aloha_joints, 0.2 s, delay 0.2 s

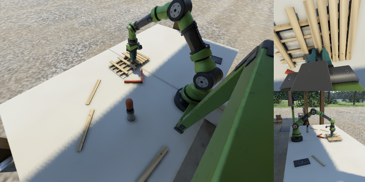R joints 13 46 12 77 -29 68 -16, 515 -52 813, 0 -1 -100, -3 -100 1, 22. Camera 29 445 1297, 40 -44 -80, -74 -67 0
[0.229, 0.805, 0.207, 1.340, -0.502, 1.193, -0.279, 0.23]

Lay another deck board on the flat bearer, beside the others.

[0.229, 0.815, 0.206, 1.338, -0.499, 1.182, -0.275, 0.13]
